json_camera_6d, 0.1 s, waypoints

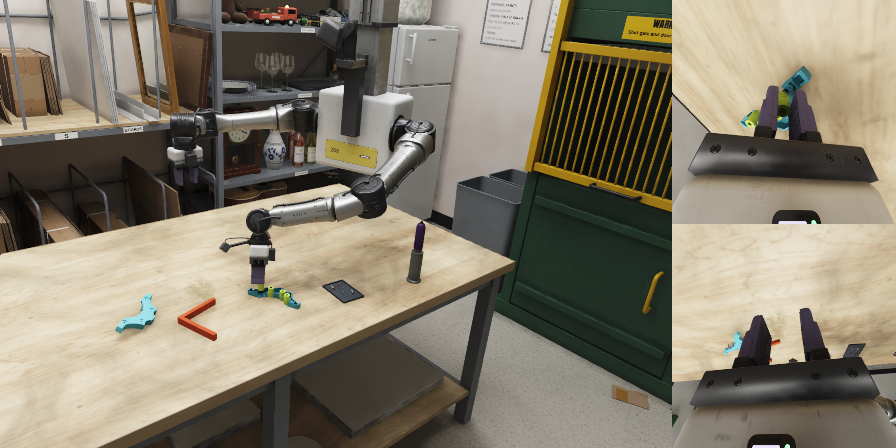R -473 -141 1687, -7 92 39, 76 -21 62, 36. L -231 163 1575, -5 100 6, -16 -6 99, 16. Base. Camera 834, 7 -92 -39
{"right": {"position": [-0.473, -0.141, 1.687], "rotation": [-0.646, -0.343, 0.682, 0.760, -0.208, 0.616], "gripper": 0.036}, "left": {"position": [-0.231, 0.163, 1.575], "rotation": [-0.986, -0.038, -0.163, -0.160, -0.064, 0.985], "gripper": 0.016}, "base": [0.000, 0.000, 0.000]}

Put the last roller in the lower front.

{"right": {"position": [-0.473, -0.140, 1.687], "rotation": [-0.648, -0.335, 0.684, 0.759, -0.206, 0.618], "gripper": 0.036}, "left": {"position": [-0.228, 0.168, 1.578], "rotation": [-0.985, -0.077, -0.153, -0.148, -0.065, 0.987], "gripper": 0.000}, "base": [0.000, 0.000, 0.000]}
